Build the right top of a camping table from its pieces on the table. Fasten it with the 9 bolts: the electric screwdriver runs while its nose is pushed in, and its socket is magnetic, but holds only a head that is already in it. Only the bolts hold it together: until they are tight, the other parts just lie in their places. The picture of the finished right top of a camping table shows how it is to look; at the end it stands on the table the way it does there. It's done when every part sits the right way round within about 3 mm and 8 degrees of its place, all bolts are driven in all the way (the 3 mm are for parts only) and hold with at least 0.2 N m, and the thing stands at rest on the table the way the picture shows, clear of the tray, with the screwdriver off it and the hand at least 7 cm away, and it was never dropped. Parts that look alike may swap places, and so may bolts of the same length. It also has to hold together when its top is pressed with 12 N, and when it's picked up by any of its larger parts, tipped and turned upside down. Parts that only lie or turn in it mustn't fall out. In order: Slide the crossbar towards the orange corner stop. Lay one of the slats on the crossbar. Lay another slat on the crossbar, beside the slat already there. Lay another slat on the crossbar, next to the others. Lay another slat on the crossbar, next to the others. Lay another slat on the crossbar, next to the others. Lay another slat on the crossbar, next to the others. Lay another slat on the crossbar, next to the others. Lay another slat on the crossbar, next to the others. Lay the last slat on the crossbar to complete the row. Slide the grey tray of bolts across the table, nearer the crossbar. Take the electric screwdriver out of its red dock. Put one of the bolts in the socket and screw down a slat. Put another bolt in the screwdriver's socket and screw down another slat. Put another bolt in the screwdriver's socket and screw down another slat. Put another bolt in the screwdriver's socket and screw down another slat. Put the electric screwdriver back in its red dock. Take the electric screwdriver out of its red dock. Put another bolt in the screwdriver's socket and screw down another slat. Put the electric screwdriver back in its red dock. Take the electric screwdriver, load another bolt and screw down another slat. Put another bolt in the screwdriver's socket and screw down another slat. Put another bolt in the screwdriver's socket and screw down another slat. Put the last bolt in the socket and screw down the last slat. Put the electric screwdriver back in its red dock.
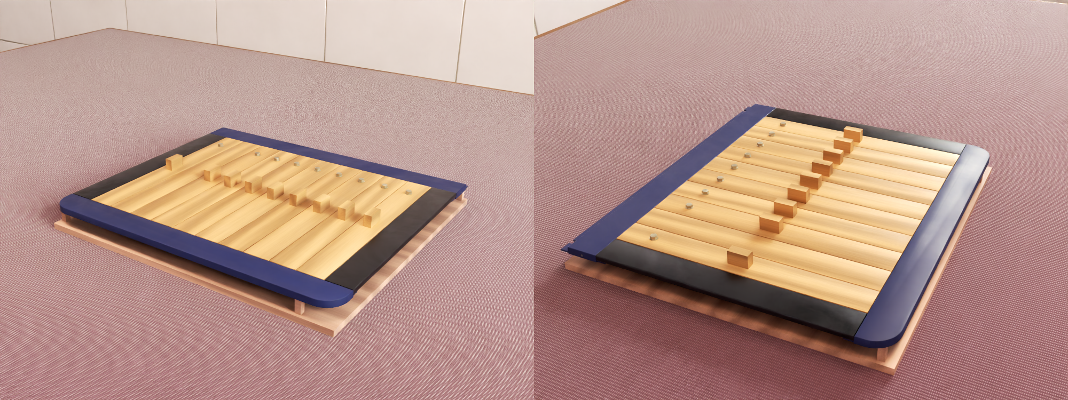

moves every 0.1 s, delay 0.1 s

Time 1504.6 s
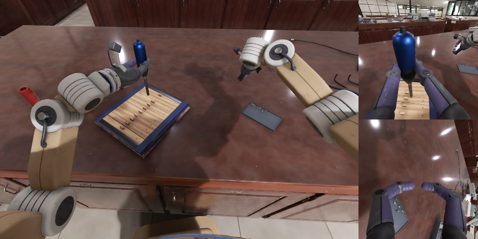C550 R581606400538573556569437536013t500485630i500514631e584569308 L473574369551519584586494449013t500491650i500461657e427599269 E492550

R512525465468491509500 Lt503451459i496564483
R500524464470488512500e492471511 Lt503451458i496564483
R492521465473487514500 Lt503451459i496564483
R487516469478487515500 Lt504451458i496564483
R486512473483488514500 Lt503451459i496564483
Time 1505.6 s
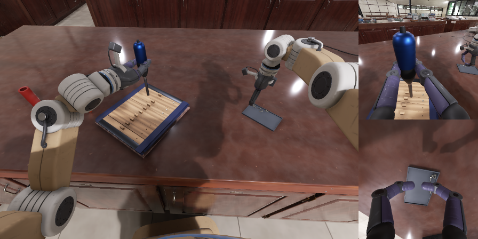C550 R579623376499600501557500582013t500485630i500514631e581554313 L473575369551519584586495449013t500491650i500461657e427599269 E492550

Lt503451459i496564483
Lt504451458i496564483
Lt503451459i496564483
Lt504451458i496564483
Lt503451459i496564483 B499493500
Lt504451458i496564483 B498479500
Lt503451459i496564483 B496465501
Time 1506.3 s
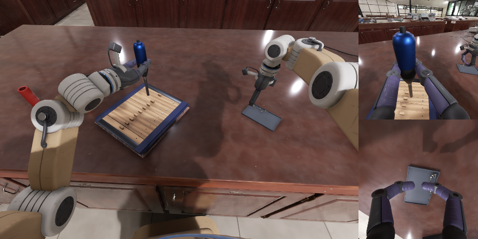C550 R580623376499600501557499582013t500485630i500514631e581554313 L474575369551519584586494449014t500491650i500461657e427599269 E492550

Lt504451458i496564483 B495457501
Lt504451459i496564483 B495460500
Lt504451458i496564483 B497472500
Lt504451459i496564483
Lt504451458i496564483
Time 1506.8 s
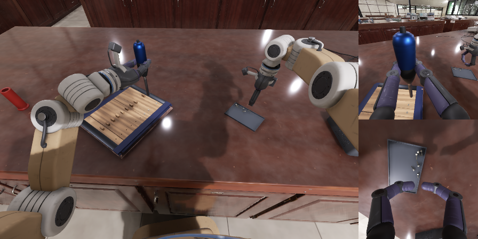C550 R578624376498600501557500582013t500485630i500514631e578554313 L472574369551519584586495449014t500491650i500461657e425599269 E492550

Lt504451459i496564483
Lt504451458i496564483
Lt504451459i496564483
Lt504451458i496564483
Lt504451459i496564483
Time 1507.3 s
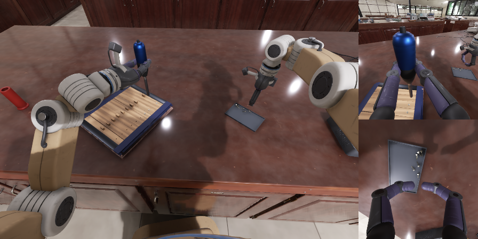C550 R579623376499600501557500582013t500485630i500514631e581554313 L473574369551519584586495449014t500491650i500461657e427599269 E492550

Lt504451458i496564483
Lt504451459i496564483
Lt504451458i496564483
Lt504451459i496564483
Lt504451458i496564483
Lt504451459i496564483
Lt504451458i496564483
R499500496 Lt504451459i496564483
R500502496e499509499 Lt504451458i496564483
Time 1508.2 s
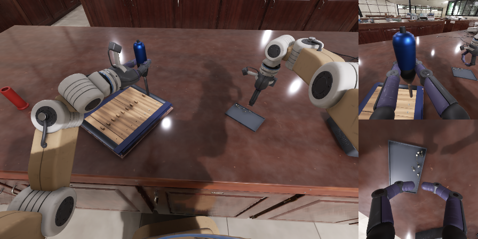C550 R579623376499600501557500582013t500485630i500514631e581554313 L473575369551519584586495449013t500491650i500461657e427599269 E492550

R500506495 Lt504451459i496564483
R500510494 Lt504451458i496564483
R500514495 Lt504451459i496564483
R501516495500500499500 Lt504451458i496564483
R500514495 Lt504451459i496564483
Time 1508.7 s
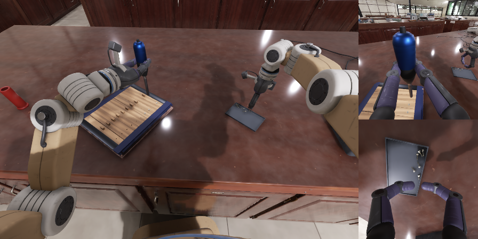C550 R580629375499600501557500582013t500485630i500514631e581559312 L473574369551519584586495449013t500491650i500461657e427599269 E492550

R500511496 Lt504451458i496564483
R500507497 Lt504451459i496564483
R499504497 Lt504451458i496564483
Lt504451459i496564483
Lt504451458i496564483
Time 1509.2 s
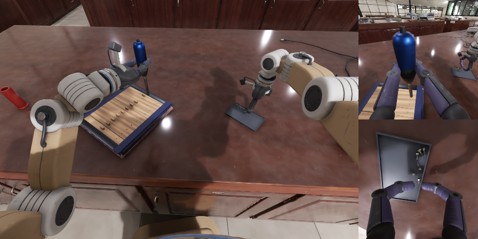C550 R580634375499600501557500582013t500485630i500514631e580561311 L473574369551519584586495449013t500491650i500461657e427599269 E492550

Lt504451459i496564483
Lt504451458i496564483
Lt504451459i496564483
Lt504451458i496564483
Lt504451459i496564483
Lt504451458i496564483
Lt504451459i496564483
Lt504451458i496564483
Lt504451459i496564483
Lt504451458i496564483
Lt504451459i496564483
Lt504451458i496564483
Lt504451459i496564483
Lt504451458i496564483
Lt504451459i496564483
Lt504451458i496564483
Lt504451459i496564483
Lt504451458i496564483
Lt504451459i496564483
Lt504451458i496564483
Lt504451459i496564483
Lt504451458i496564483
Lt504451459i496564483
R499499496 Lt504451458i496564483
R499500497 Lt504451459i496564483
R499502498501499500500 Lt504451458i496564483
R499504498 Lt504451459i496564483
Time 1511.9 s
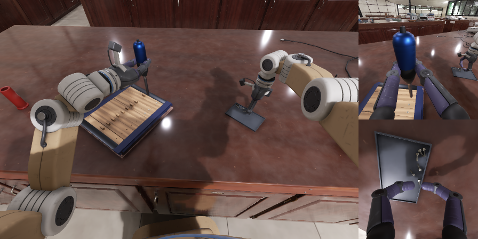C550 R580635375500600501557499582013t500485630i500514631e580561311 L473574369551519584586495449013t500491650i500461657e427599269 E492550

R499504497e496507498 Lt504451458i496564483
R499502497 Lt504451459i496564483
Re497505499 Lt504451458i496564483
Lt504451459i496564483
Lt504451458i496564483
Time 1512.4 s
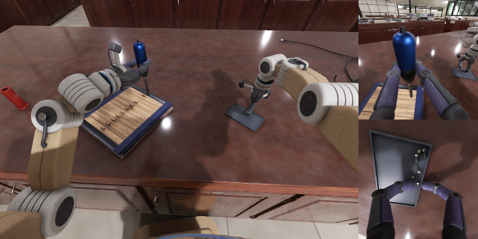C550 R580638376499600502557499582013t500485630i500514631e579564311 L473575369551519584586495449013t500491650i500461657e427599269 E492550

Rt500502500i500498500 Lt504451459i496564483
Rt500505500i500495500 Lt504451458i496564483
Lt504451459i496564483
Rt500504500i500495500 Lt504451458i496564483
Rt500504500i500495500 Lt504451459i496564483
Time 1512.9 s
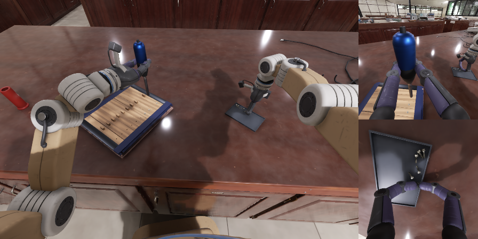C550 R580638376499600502557499582004t500489630i500510630e579565310 L473574369551519584586495449013t500491650i500461657e427599269 E492550

Ri500495500 Lt504451458i496564483
Rt500500499i500499499 Lt504451459i496564483
Rt500501498i500497497 Lt504451458i496564483
Lt504451459i496564483
Rt500503499i500496499 Lt504451458i496564483
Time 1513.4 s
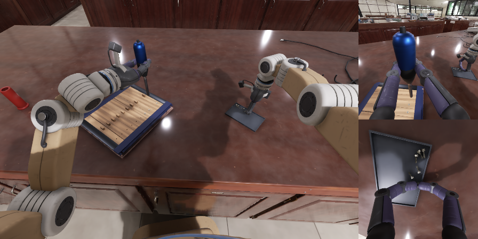C550 R580638376499600502557499582001t500490630i500508630e579564310 L473574369551519584586495449013t500491650i500461657e427599269 E492550

Lt504451459i496564484
Lt504451458i496564484
Lt504451459i496564483
Ri500496498 Lt504451458i496565483
Lt504451459i496565483
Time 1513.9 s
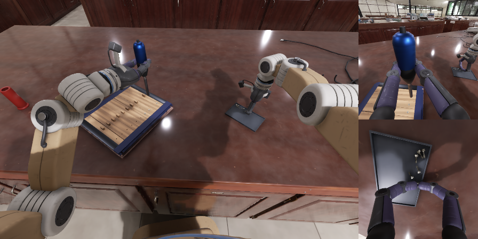C550 R580638376499600502557499582001t500490631i500508631e579564311 L473574369551519584586495449014t500491650i500460657e427599269 E492550

R498498494 Lt504451458i496565483
R497498492 Lt504451459i496565483
R496499490 Lt504451458i496565483
R496499488 Lt504451459i496565483
R495499487 Lt504451458i496565482
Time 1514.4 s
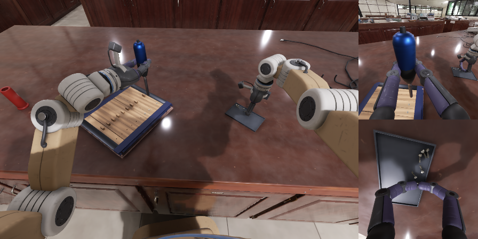C550 R579638373500600502557498582001t500490631i500508631e580568309 L473574369551519584586495449014t500491650i500461657e427599269 E492550

R495499486499499501500 Lt504451459i496565482
R495499486t500503498 Lt504451458i496565482
R495499486 Lt504451459i496565482
R495499487 Lt504451458i496565482
R496499488 Lt504451459i496564482
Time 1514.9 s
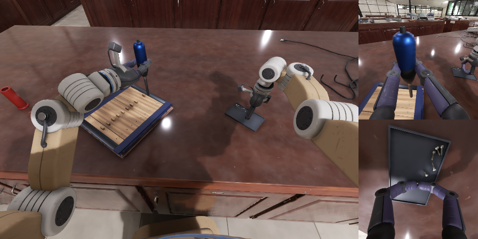C550 R577638369499600502556499583001t500490631i500508631e580573307 L473574369551519584586495449013t500491650i500461657e427599269 E492550

R497499490 Lt504451458i496564482
R497499492t500502498i500497499 Lt504451459i496564482
Rt500501499i500499499 Lt504451458i496564483
Rt500499500i500501500 Lt504451459i496564483
Rt500497501i500503500 Lt504451458i496564483
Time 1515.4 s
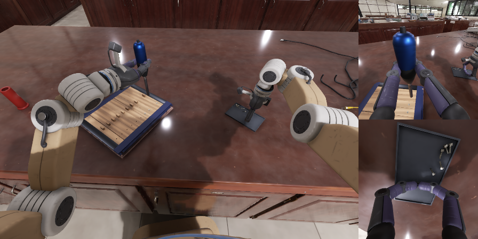C550 R576638366499600501556499583001t500490630i500508631e579576305 L473574369551519584586495449013t500491650i500461657e427599269 E492550

Rt500494501i500505500 Lt504451459i496564483
Rt500495500i500506500 Lt504451458i496565483
Lt504451459i496565483
Rt500499499 Lt504451458i496565482
Lt504451459i496565482
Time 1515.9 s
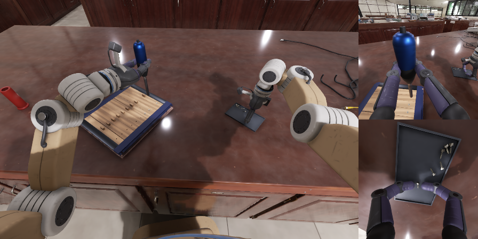C550 R576638366499600501556500583014t500484630i500515631e579576305 L473574369551519584586495449014t500491650i500461657e427599269 E492550

Lt504451458i496565482
Lt504451459i496565482
R499496497 Lt504451458i496564482
R500493497 Lt504451459i496564482
R501492496 Lt504451458i496564482
R502492496 Lt504451459i496564483
R501494496500500499500 Lt504451458i496564483
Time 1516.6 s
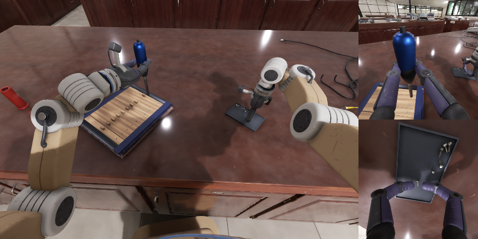C550 R577637365499600501556500583014t500484630i500515631e579576306 L473574369551519584586495449013t500491650i500462657e427599269 E492550

Lt504451459i496564483
Lt504451458i496564483
Lt504451459i496565483
Lt504451458i496565483
Lt504451459i496565482
Lt504451458i496565482
Lt504451459i496565482
Lt504451458i496565482
Lt504451459i496564482
Lt504451458i496564482
Lt504451459i496564482
Lt504451458i496564483
Lt504451459i496564483
Lt504451458i496564483
Lt504451459i496564483
Lt504451458i496565483
Lt504451459i496565483
Lt504451458i496565482
Lt504451459i496565482
Lt504451458i496565482
Lt504451459i496565482
Lt504451458i496564482
Lt504451459i496564482
Lt504451458i496564482
Lt504451459i496564483
Lt504451458i496564483
Lt504451459i496564483
Lt504451458i496564483
Lt504451459i496565483
R499498497 Lt504451458i496565483
R499499497 Lt504451459i496565482
R499500497500501501500 Lt504451458i496565482
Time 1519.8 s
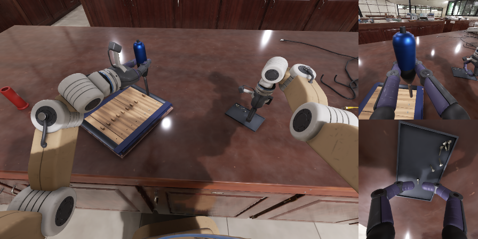C550 R577636365500600501556499583014t500484630i500515631e579576306 L473574369551519584586495449014t500491650i500461657e427599269 E492550

R499501497 Lt504451459i496565482
R499502497 Lt504451458i496565482
R499502498 Lt504451459i496564482
R499501498 Lt504451458i496564482
R499500497 Lt504451459i496564482
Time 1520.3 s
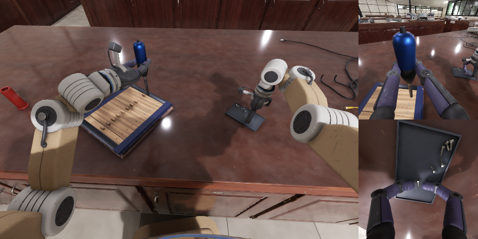C550 R577638365499600501557500582014t500484630i500515631e579576305 L473574369551519584586495449013t500491650i500462657e427599269 E492550

R499500497 Lt504451458i496564483
Lt504451459i496564483
R500499498 Lt504451458i496564483
R500499498 Lt504451459i496564483
R499500498 Lt504451458i496565483
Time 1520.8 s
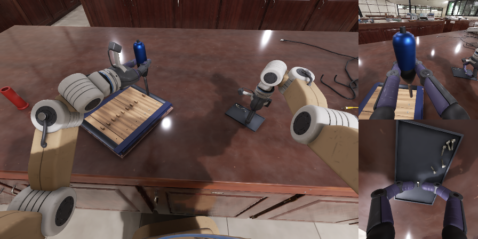C550 R577639365499600501556500583014t500484630i500514630e580577305 L473574369551519584586495449014t500491650i500461657e427599269 E492550

R499498497 Lt504451459i496565483
Ri500501501 Lt504451458i496565483
Ri500501501 Lt504451459i496565482
Lt504451458i496565482
Lt504451459i496565482
Lt504451458i496565482
R500498498 Lt504451459i496564482
Ri500502501 Lt504451458i496564482
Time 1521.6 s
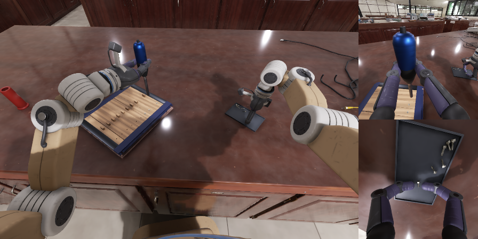C550 R577639365499600501557500582014t500484630i500515630e580577305 L473574369551519584586495449013t500491650i500462657e427599269 E492550

Rt500500501 Lt504451459i496564482
Lt504451458i496564483
R499500497 Lt504451459i496564483
R499503497t500503500i500498501 Lt504451458i496564483
R499504497t500504498i500495498 Lt504451459i496564483
R499504497t500507496i500489494 Lt504451458i496565483
R499504497t500508495i500486492 Lt504451459i496565483
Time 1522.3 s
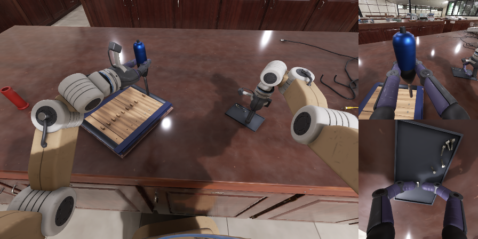C550 R577639365499600501557500582008t500488628i500512629e580577305 L473574369551519584586494449014t500491650i500461657e427599269 E492550

R500503497t500506498i500490496 Lt504451458i496565482
R500502497t500502501i500495499 Lt504451459i496565482
R500504497t500501502i500498501 Lt504451458i496565482
Rt500499503i500500502 Lt504451459i496565482
R500505497t500498503i500502502 Lt504451458i496564482
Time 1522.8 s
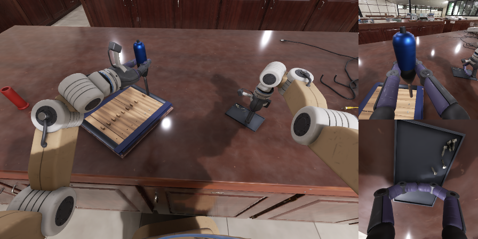C550 R577640366499600502557499582000t500492625i500506626e580577305 L473574369551519584586495449013t500491650i500462657e427599270 E492550

Ri500503503 Lt504451459i496564482
Lt504451458i496564482
Rt500499503i500501502 Lt504451459i496564483
Rt500500503i500500502 Lt504451458i496564483
Rt500501503i500499502 Lt504451459i496564483
Rt500501502i500498501 Lt504451458i496564483
R500506497t500502502i500497501 Lt504451459i496565483
Ri500496500 Lt504451458i496565483
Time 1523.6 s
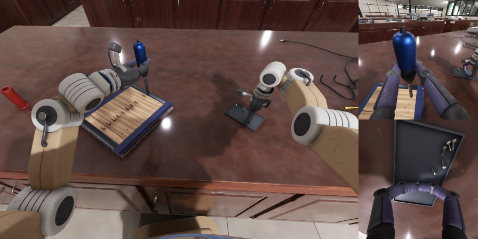C550 R577640366499600502557499582000t500491626i500506626e580577305 L473574369551519584586494449013t500491650i500461657e427599270 E492550

R499505496t500503501 Lt504451459i496565483
Lt504451458i496565482
Ri500495499 Lt504451459i496565482
Rt500504500i500494498 Lt504451458i496566482
Rt500505500i500493498 Lt504451459i496565482
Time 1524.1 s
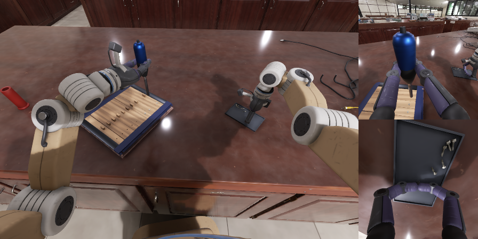C550 R577640366499600502557499582000t500491626i500506626e580577305 L473574369551519584586494449013t500491650i500462657e427599270 E492550

Lt504451458i496564482
Rt500505499i500492497e489521489 Lt504451459i496564482
Rt500506499i500491496 Lt504451458i496564482
R499504496i500490496 Lt504451459i496564482
R499503496t500506498i500489495 Lt504451458i496564483
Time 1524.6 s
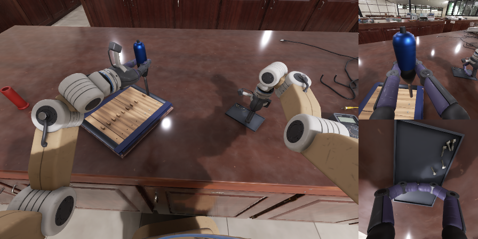C550 R577640366499600501557500582000t500492626i500507626e577582303 L473574369551519584586494449013t500491650i500462657e427599270 E492550

R499502496t500507498 Lt504451459i496564483
R499501496t500507497i500488494 Lt504451458i496564483
R499500496i500487493 Lt504451459i496564483
R500500497t500508496i500486492 Lt504451458i496565483
R500499497i500485491 Lt504451459i496565483
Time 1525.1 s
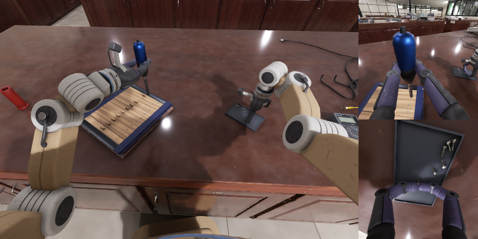C550 R577640365499600501557500582000t500493627i500507627e577582302 L473574369551519584586495449014t500491650i500461657e427599269 E492550

Rt500509495 Lt504451458i496565482
R499500497t500509494i500484489 Lt504451459i496565482
Rt500510494 Lt504451458i496565482
Rt500510493i500483488 Lt504451459i496565482
Lt504451458i496564482
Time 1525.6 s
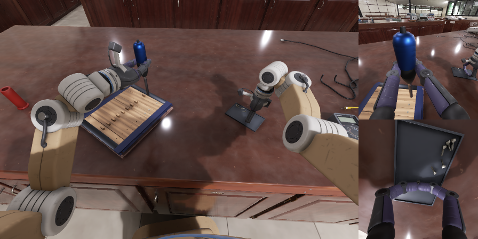C550 R577640365499600501557500582000t500493627i500507628e576582302 L473574369551519584586495449013t500491650i500462657e427599269 E492550

R499499497t500511493i500482487 Lt504451459i496564482
Lt504451458i496564482
Ri500481487 Lt504451459i496564483
Rt500511493i500481486 Lt504451458i496564483
Rt500509495i500484489 Lt504451459i496564483
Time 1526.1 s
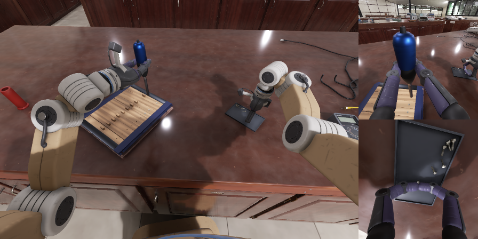C550 R577639365499600501557500582000t500493627i500506628e576582302 L473574369551519584586495449013t500491650i500461657e427599269 E492550

Rt500507496i500487491 Lt504451458i496564483
R500499497t500504498i500490494 Lt504451459i496565483
Rt500502499i500494496 Lt504451458i496565483
Rt500500501i500498499 Lt504451459i496565483
R499498497t500499501i500500499 Lt504451458i496565482
Ri500499499 Lt504451459i496565482
Rt500502500i500496499 Lt504451458i496565482
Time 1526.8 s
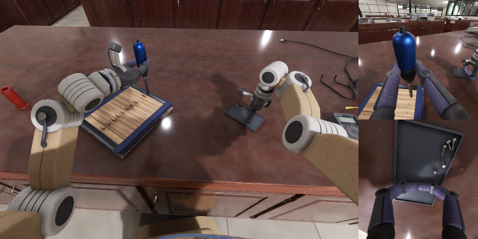C550 R577639365499600501557500582000t500492628i500507628e576583302 L473574369551519584586495449013t500491650i500461657e427599269 E492550

Rt500503499i500495498 Lt504451459i496565482
R499497498t500504499 Lt504451458i496564482
Rt500505498i500493497 Lt504451459i496564482
Ri500492496 Lt504451458i496564482
Rt500505497i500491495 Lt504451459i496564483
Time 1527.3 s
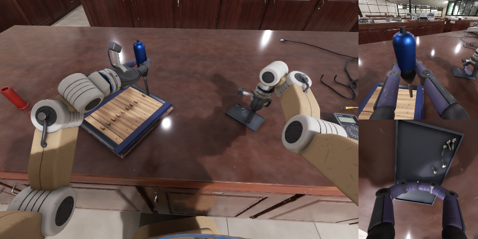C550 R577639365499600501557500582000t500493628i500507629e576582302 L473574369551519584586495449013t500491650i500462657e427599269 E492550

Rt500506497i500490494 Lt504451458i496564483
Rt500506496i500489493 Lt504451459i496564483
R499498498t500505497i500491495 Lt504451458i496564483
R499497498t500502499i500495497 Lt504451459i496565483
R499495498i500496498 Lt504451458i496565483
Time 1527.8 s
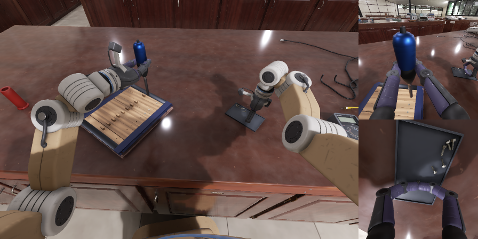C550 R577639365499600501557500582000t500493628i500506629e576582302 L473574369551519584586495449013t500491650i500461657e427599269 E492550

R500493498 Lt504451459i496565482
R500493498 Lt504451458i496565482
R499492497 Lt504451459i496565482
R499492498 Lt504451458i496565482
R499493498 Lt504451459i496564482
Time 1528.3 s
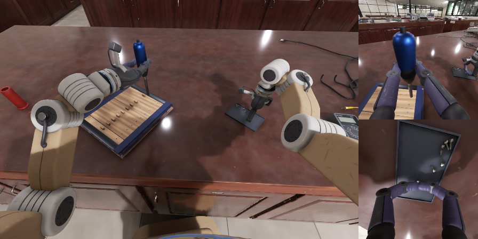C550 R577637365499600501557500582000t500493628i500506629e575582302 L473574369551519584586495449013t500491650i500462657e427599269 E492550

R500494498 Lt504451458i496564482
Lt504451459i496564482
R499497498 Lt504451458i496564483
Lt504451459i496564483
Lt504451458i496564483
Lt504451459i496564483
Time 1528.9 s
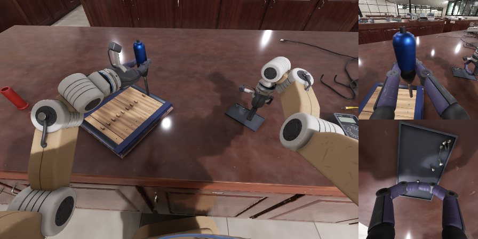C550 R577635365499600501557500582000t500493628i500506629e575582303 L473574369551519584586495449014t500491650i500460657e427599269 E492550

Lt504451458i496564483
Lt504451459i496565483
Lt504451458i496565483
Lt504451459i496565483
Lt504451458i496565482
Rt500502500 Lt504451459i496565482
Lt504451458i496565482
Lt504451459i496565482
Lt504451458i496564482
Rt500501499 Lt504451459i496564482
Lt504451458i496564482
Rt500502499i500495497 Lt504451459i496564483
Lt504451458i496564483
Lt504451459i496564483
Lt504451458i496564483
Lt504451459i496565483
Lt504451458i496565483
Lt504451459i496565482
Lt504451458i496565482
Lt504451459i496565482
Lt504451458i496565482
Lt504451459i496564482
Lt504451458i496564482
Lt504451459i496564482
Lt504451458i496564483
Lt504451459i496564483
Lt504451458i496564483
Lt504451459i496564483
Lt504451458i496564483
Lt504451459i496565483
Lt504451458i496565483
Lt504451459i496565482
Lt504451458i496565482
Lt504451459i496565482
Lt504451458i496565482
Lt504451459i496564482
Lt504451458i496564482
Lt504451459i496564482
Lt504451458i496564483
Lt504451459i496564483
Lt504451458i496564483
Lt504451459i496564483
Lt504451458i496565483
Lt504451459i496565483
Lt504451458i496565482
Lt504451459i496565482
Lt504451458i496565482
Lt504451459i496565482
Lt504451458i496564482
Lt504451459i496564482
Lt504451458i496564482
Lt504451459i496564483
Lt504451458i496564483
Lt504451459i496564483
Lt504451458i496564483
Lt504451459i496564483
Lt504451458i496565483
Lt504451459i496565483
Lt504451458i496565482
Lt504451459i496565482
Lt504451458i496565482
Lt504451459i496565482
Lt504451458i496564482
Lt504451459i496564482
Lt504451458i496564482
Lt504451459i496564483
Lt504451458i496564483
Lt504451459i496564483
Lt504451458i496564483
Lt504451459i496565483
Lt504451458i496565483
Lt504451459i496565483
Lt504451458i496565482
R499496498500503500500 Lt504451459i496565482
R499494498501507500500 Lt504451458i496565482
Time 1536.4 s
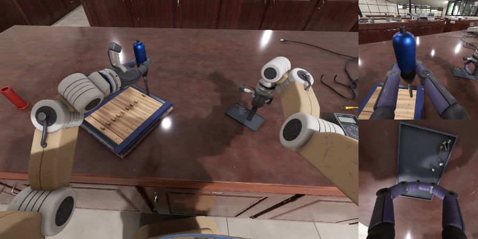C550 R577635365499600501557500582000t500493629i500506630e575582303 L473574369551519584586495449013t500491650i500461657e427599269 E492550

R498492500501511500500 Lt504451459i496564482
R495492502502514500500 Lt504451458i496564482
R491491507504515501500 Lt504451459i496564482
R488490510506515501500 Lt504451458i496564483
R485490514508514501500 Lt504451459i496564483
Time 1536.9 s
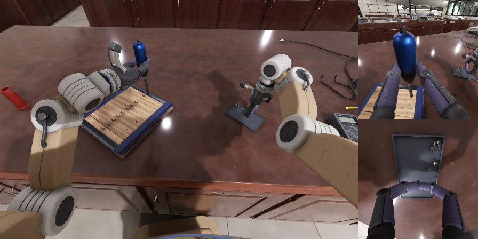C550 R575633367498600504572498569000t500493629i500506630e573583302 L473574369551519584586495449013t500491650i500462657e427599269 E492550

R481492516510512502500 Lt504451458i496564483
R475493521512508503500 Lt504451459i496564483
R470493524514505503500 Lt504451458i496565483
R467494524515502504500 Lt504451459i496565482
R464494522516499505500 Lt504451458i496565482
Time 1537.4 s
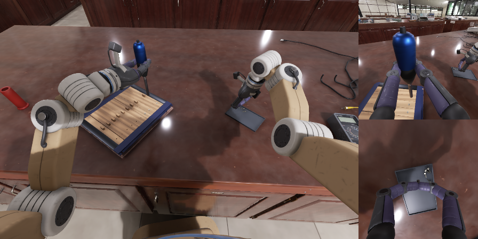C550 R563629379497597525584489553000t500493629i500506630e569584301 L473574369551519584586495449014t500491650i500461657e427599269 E492550

R462494520516497505500 Lt504451459i496565482
R462495517515497505500 Lt504451458i496564482
R459495515514496506500 Lt504451459i496564482
R459494512513495507500 Lt504451458i496564482
R459494509513494507500 Lt504451459i496564483
